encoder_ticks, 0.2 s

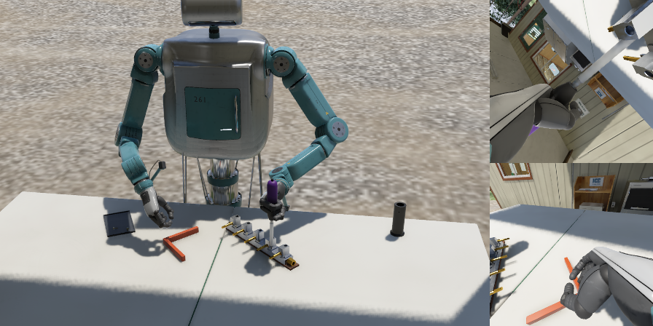R joints 12 20 -24 97 41 -57 34, 438 -82 838, -18 62 -76, 98 5 -19, 2, tips 17 34 106, 18 59 108, 6 43 74. L joints 10 40 -42 100 -78 -42 29, 526 295 948, 80 59 0, -59 80 -11, 0, tips 35 -64 103, 20 -37 68, 5 -37 67. Torso joints 379. Base. Camera 2022 437 1841, -89 -15 -43, -16 99 -2
2187,2271,1770,3150,2515,1404,2434,2,17,34,106,18,59,108,6,43,74,2156,2504,1569,3187,1166,1569,2380,0,35,-64,103,20,-37,68,5,-37,67,379,0,0,2048

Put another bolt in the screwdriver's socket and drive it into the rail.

2187,2271,1770,3150,2515,1405,2434,1,18,34,106,18,59,108,6,43,74,2156,2504,1569,3187,1170,1570,2379,0,34,-66,102,21,-45,58,6,-47,57,379,0,0,2048
